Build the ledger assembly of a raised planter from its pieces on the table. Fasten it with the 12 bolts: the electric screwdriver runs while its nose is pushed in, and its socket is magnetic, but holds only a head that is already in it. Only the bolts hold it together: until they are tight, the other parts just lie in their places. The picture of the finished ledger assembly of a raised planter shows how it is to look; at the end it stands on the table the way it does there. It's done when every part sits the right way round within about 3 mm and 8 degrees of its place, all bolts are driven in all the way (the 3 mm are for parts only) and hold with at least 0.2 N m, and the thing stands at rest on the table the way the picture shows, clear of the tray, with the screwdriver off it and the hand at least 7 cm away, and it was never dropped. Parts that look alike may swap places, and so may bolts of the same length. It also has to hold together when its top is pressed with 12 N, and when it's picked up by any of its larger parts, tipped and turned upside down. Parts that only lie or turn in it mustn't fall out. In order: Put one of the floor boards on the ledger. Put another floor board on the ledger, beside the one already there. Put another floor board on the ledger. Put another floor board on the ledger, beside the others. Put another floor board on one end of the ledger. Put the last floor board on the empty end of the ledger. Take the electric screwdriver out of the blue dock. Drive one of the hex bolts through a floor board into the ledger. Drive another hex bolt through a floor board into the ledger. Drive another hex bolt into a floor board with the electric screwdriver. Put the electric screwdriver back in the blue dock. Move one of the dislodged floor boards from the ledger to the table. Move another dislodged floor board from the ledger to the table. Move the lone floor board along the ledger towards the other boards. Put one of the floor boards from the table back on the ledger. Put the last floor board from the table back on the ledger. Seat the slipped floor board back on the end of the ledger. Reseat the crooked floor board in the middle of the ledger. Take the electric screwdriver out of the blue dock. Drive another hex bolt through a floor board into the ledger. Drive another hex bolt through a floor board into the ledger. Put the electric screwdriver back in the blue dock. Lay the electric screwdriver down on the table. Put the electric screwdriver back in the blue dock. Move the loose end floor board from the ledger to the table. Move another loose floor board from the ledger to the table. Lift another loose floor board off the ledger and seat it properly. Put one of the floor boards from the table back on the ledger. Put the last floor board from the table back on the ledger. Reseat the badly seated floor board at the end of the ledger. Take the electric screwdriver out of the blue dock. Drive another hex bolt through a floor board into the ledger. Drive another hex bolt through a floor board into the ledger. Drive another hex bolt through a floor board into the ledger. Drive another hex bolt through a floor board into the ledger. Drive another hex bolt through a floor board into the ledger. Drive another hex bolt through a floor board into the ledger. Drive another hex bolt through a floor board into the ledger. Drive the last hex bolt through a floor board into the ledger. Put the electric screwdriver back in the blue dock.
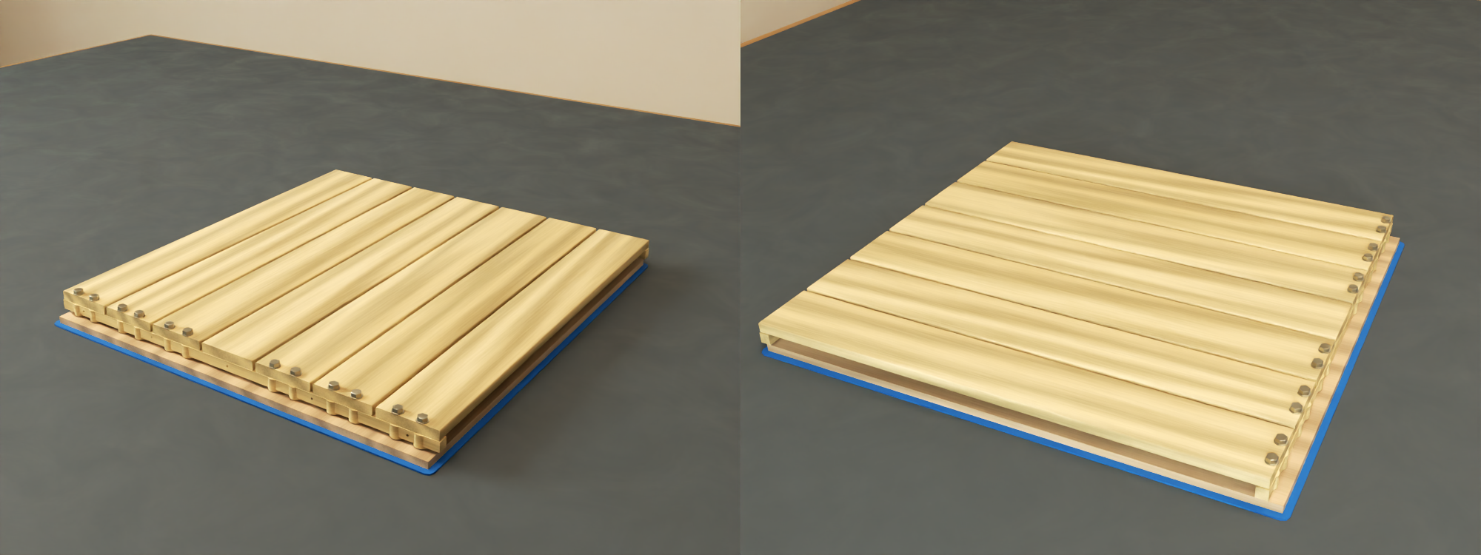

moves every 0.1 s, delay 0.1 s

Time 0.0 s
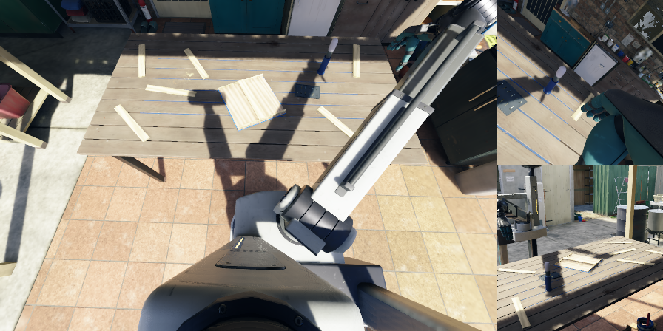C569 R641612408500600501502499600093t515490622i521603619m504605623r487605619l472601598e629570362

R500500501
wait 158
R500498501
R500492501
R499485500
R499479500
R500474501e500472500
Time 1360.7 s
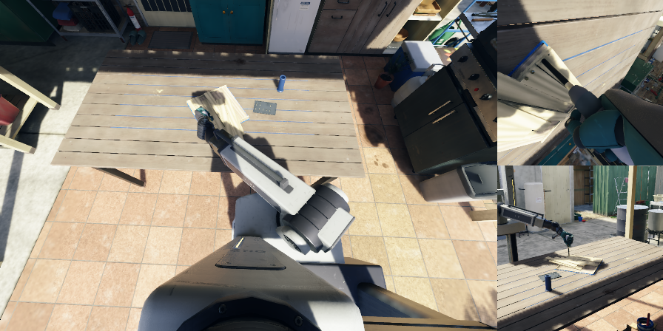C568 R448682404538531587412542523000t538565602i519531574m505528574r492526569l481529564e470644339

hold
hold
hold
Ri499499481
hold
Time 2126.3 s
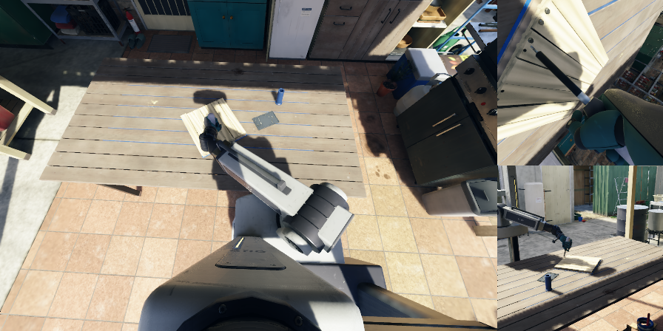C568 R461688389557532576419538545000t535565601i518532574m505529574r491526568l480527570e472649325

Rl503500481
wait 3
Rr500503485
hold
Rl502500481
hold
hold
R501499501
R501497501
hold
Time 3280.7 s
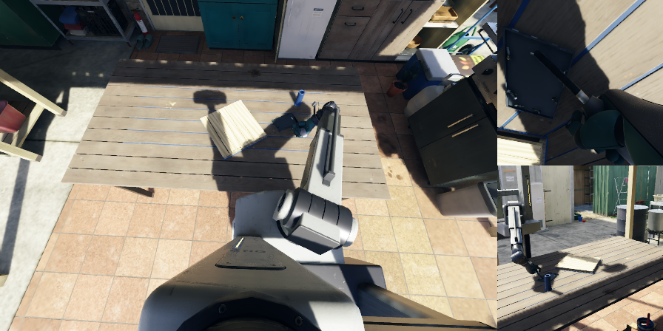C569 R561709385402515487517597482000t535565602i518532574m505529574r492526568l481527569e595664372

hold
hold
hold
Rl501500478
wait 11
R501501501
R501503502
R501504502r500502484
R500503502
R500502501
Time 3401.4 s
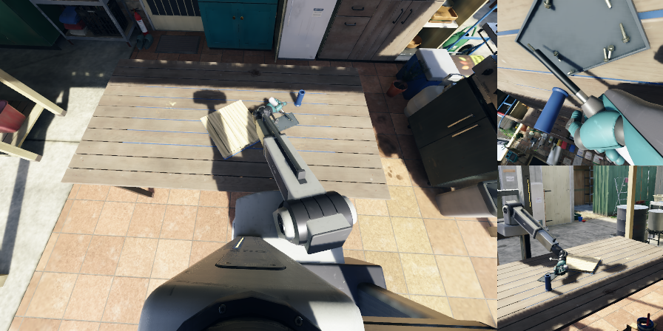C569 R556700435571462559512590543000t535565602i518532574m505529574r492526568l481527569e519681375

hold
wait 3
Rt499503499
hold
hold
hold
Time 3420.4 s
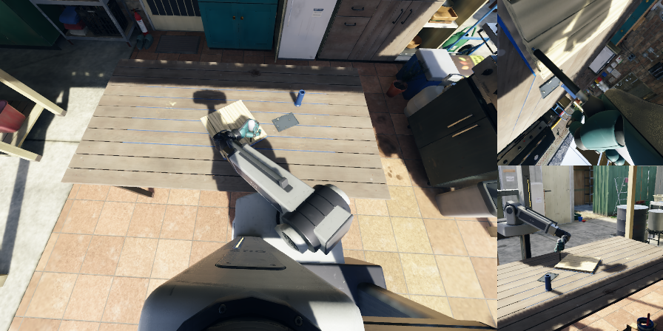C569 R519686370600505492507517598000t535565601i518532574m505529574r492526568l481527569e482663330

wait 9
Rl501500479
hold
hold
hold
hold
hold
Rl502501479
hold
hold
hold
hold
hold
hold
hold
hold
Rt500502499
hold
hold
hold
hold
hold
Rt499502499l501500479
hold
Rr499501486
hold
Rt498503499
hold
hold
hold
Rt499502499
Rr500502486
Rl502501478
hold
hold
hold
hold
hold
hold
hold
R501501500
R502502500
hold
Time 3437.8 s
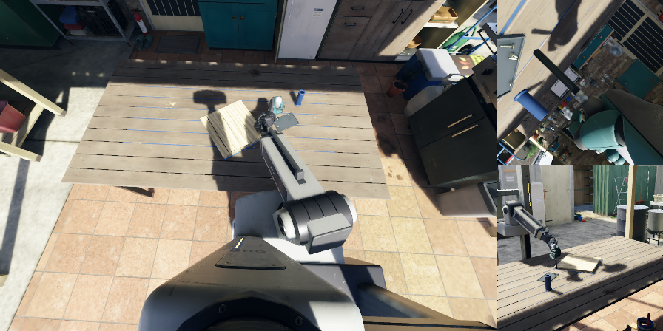C569 R557682416589502545455509589000t535565601i518532574m505529574r492526568l481527569e528663348

R532505535496489499500r499502486
R529506531496490500500
R525508527495491500500
R518510520495493500500
R513511514496495500500
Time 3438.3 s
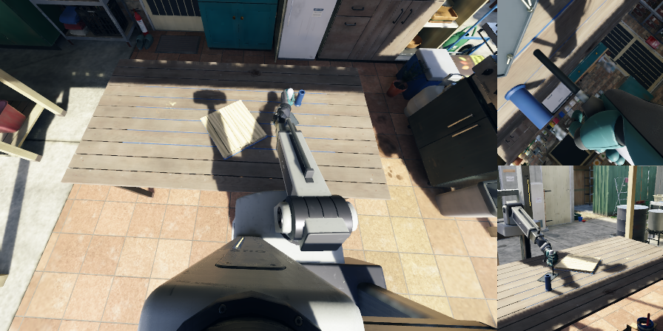C569 R569686431582504557443516581000t535565601i518532574m505529574r491526568l481527569e545665359

R507508508498496500500
R503504503499498501500
R501501501l501500478
hold
Rr500502486
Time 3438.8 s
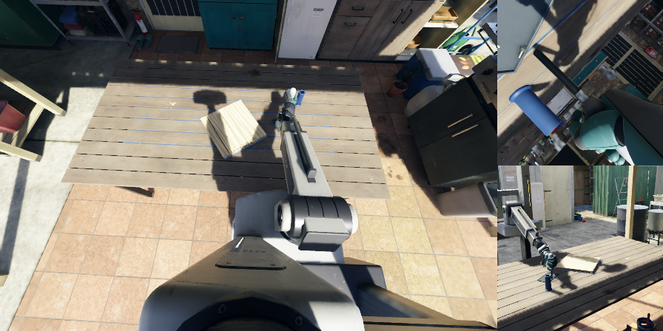C569 R572689434579505561439518578000t535565601i518532574m505529574r491526568l481527569e548666360

hold
hold
Rl502501478
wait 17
Rl501500478
hold
hold
hold
hold
Rr499502487
hold
Rl502501478
hold
hold
hold
hold
Rt498503499
R502501501
R503503501
R503503501t499502499
R502502500
R501501499r500502486
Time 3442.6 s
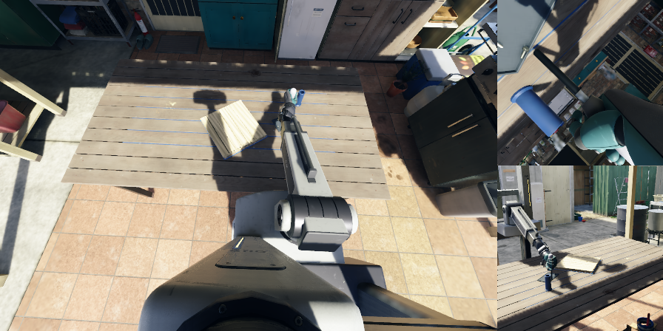C569 R572690434579505561439518578000t535566602i518532574m505529574r491526568l481527569e548667361

R501501499
R501501500
R501501500
R501502500
hold
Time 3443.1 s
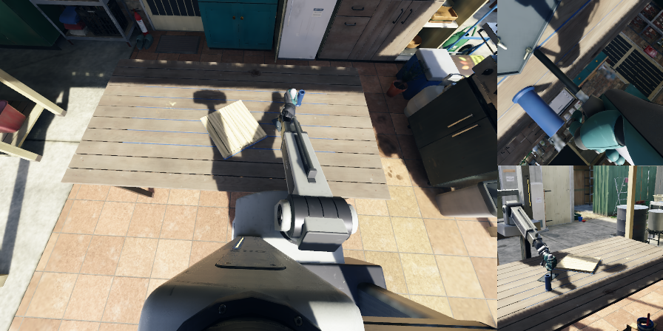C569 R573690434579505561439518578000t535566602i518532574m505529574r492526568l481527569e548668360

hold
R500501501
hold
R500501500l501500478
R501500500500500500500
hold
Rt499501499
hold
hold
hold
Rl502501478
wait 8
Rt499502499
hold
hold
hold
hold
hold
hold
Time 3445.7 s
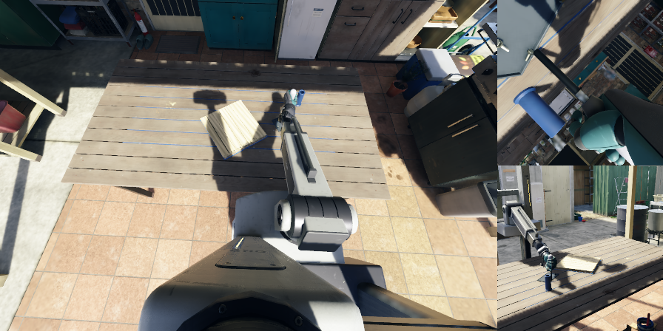C569 R573691434579505561439518578000t535565602i518532574m505529574r491526568l481527569e548668360

hold
hold
hold
hold
hold
hold
Rl501500479
Rt499503499
hold
Rr499502486
hold
hold
Rl502501478
Rt499502499
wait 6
Rr500503486
R500499500
hold
R502499499
hold
R502500499
R502500499
R502499499r500502486
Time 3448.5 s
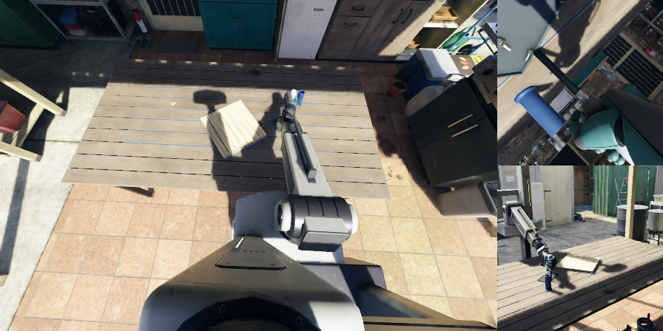C569 R573691433579505561439518578000t535565602i518532574m505529574r492526568l481527569e549668360

R502499499
R502500499
R501501499l501500479
R501500498
R502500498
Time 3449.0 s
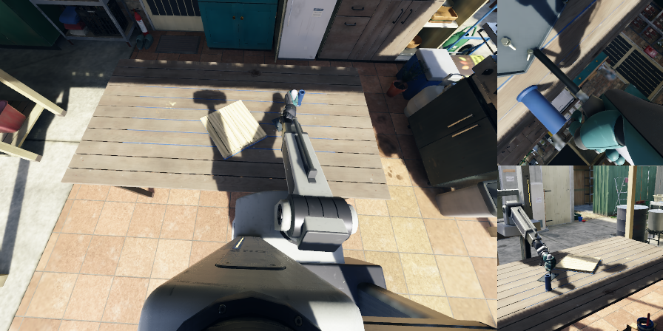C569 R574691432579505561439518578000t535565602i518532574m505529574r492526568l481527569e549668359

hold
R502501500r499502486
R502500499
R502500498
R502500498t498501498l502501478
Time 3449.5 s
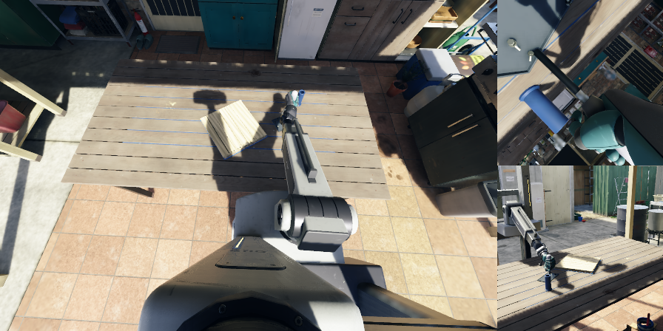C569 R574691431579505561439518578000t535565602i518532574m505529574r492526568l480527569e550668358

R502499499
R502499500
R502499500
R502500499
R502500499t499501500
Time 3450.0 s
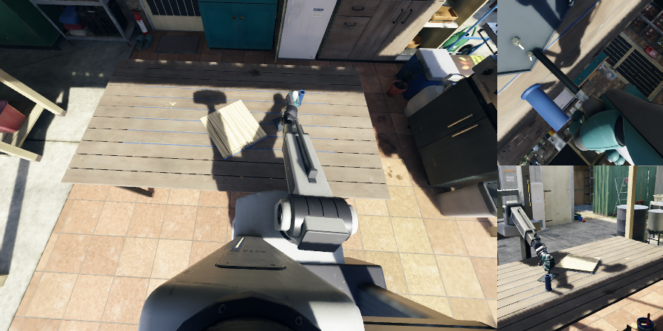C569 R575691430579505561439518578000t535565601i518532574m505529574r491526568l481527569e551668357

R502500499
hold
Rt499502500r500501487
hold
hold
hold
hold
Rt499502499
Rl501500479
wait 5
Rr499501486
Rl502501478
hold
hold
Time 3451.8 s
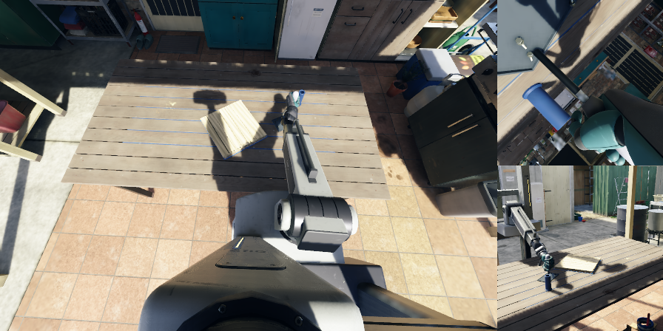C569 R576691430579505561439518578000t535565602i518532574m505529574r492526568l481527569e551668357

Rr500501486
hold
R501500500
R501501500
R501502500t499502498
R501502500
hold
R502501500
hold
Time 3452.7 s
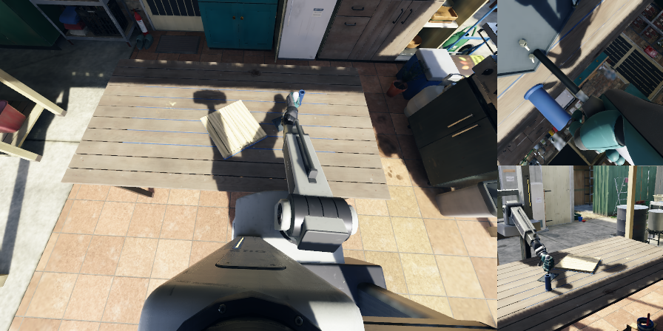C569 R576692430579505561440518578000t535566601i518532574m505529574r492526568l481527569e551668357

R502500500
R503500500t500502500
R504500501
Rl501500479
Rt499502499
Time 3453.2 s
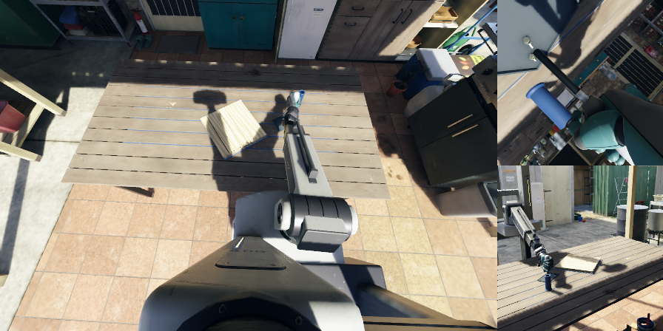C569 R577692430579505561439518578000t536565602i518532574m505529574r492526568l481527569e552669357

hold
hold
Rl502501479
hold
hold
hold
Rt498502499r500502487
hold
hold
hold
hold
hold
hold
hold
hold
hold
hold
hold
hold
hold
hold
Rr499501486
Rl501500479
hold
hold
hold
hold
hold
hold
hold
Rl502501479
hold
hold
hold
Rt499502498r500502487
hold
hold
hold
hold
Rt499501500
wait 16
R500499500
R499498500
R499495500
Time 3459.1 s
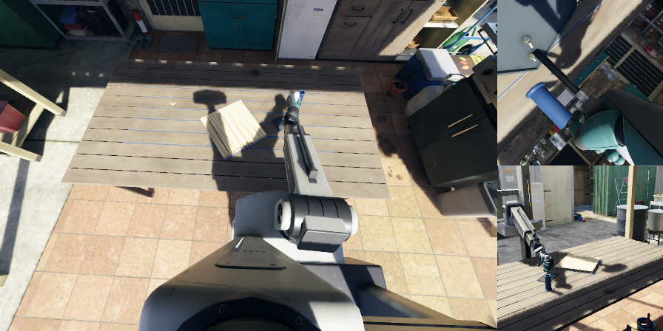C569 R577691430579505561440518578000t535565602i518532574m505529574r492526568l481527569e552668357

R500491499
R503488496501504503500r500501486l501500479
R508487493503508506500
R511487491504512508500
R513488490504515508500
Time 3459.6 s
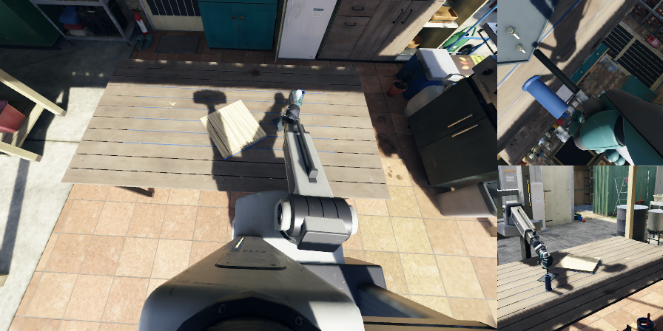C569 R580685427585508552447510584000t535565602i518532574m505529574r492526568l480527569e550663355

R513490489503516509500
R512491489503517510500
R511494489502517510500
R510497489501516510500
R509498489501516510500r499501486l502501478
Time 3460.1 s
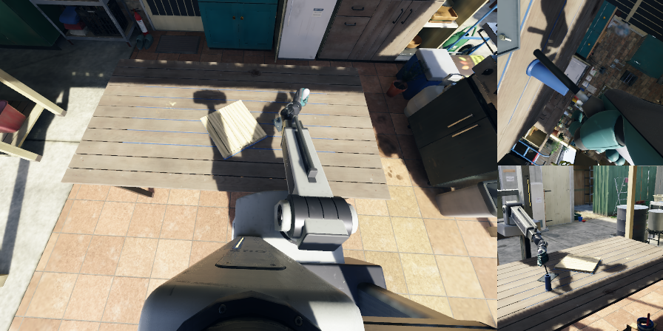C569 R586682419594522526473499596000t535565602i518532574m505529574r492526568l480527569e547658357

R508500489501517510500
R507503489500517511500
R506505489500516511500
R506506489500515512500
R506507490500515512500
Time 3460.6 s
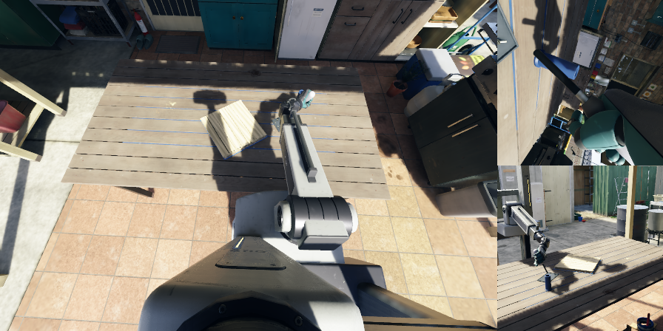C569 R590685411590542497506495600000t535565602i518532574m505529574r491526568l481527569e545653361

R506507490499515512500r500502487
R505507489499515512500
R504507489500515513500
R503508489500515513500t499502499
R503509489500514513500
